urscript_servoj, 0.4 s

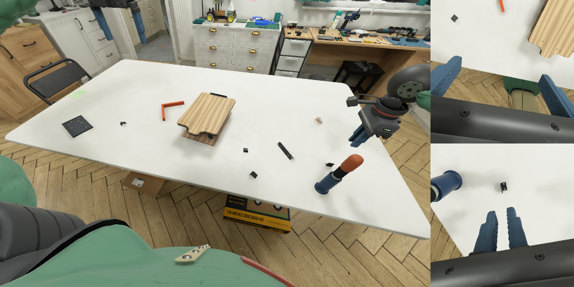R joints 97 72 -95 127 -88 89 -32, 592 -360 158, -1 0 -100, 100 -5 -1, 15. L joints 99 70 -69 114 106 -115 48, 617 427 407, 0 0 -100, 0 -100 0, 110. Torso joints 564. Camera 135 19 560, 63 16 -76, 24 -97 0
servoj([1.6874, 1.2649, -1.6663, 2.2235, -1.5372, 1.5596, -0.5658]) # right
rq_move(221) # right
servoj([1.7300, 1.2203, -1.2125, 1.9930, 1.8447, -2.0013, 0.8429]) # left
rq_move(0) # left
set_torso([0.564])

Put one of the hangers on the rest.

servoj([1.6609, 1.2614, -1.7507, 2.2219, -1.6100, 1.4766, -0.5636]) # right
servoj([1.7366, 1.2160, -1.2094, 1.9874, 1.8494, -2.0095, 0.8444]) # left
set_torso([0.559])
